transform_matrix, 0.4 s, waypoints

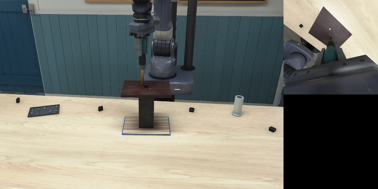R 467 -69 344, -1 0 -100, 87 -50 -1, 35. Base. Camera 1507 50 649, -90 -11 -43, -11 99 -1
matrix: 0.498 0.867 -0.006 0.467 0.867 -0.498 0.003 -0.069 -0.001 -0.007 -1.000 0.344; gripper: 0.035
base: 0.000 0.000 0.000

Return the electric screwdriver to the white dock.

matrix: 0.499 0.866 -0.002 0.465 0.866 -0.499 0.002 -0.062 0.001 -0.002 -1.000 0.364; gripper: 0.000
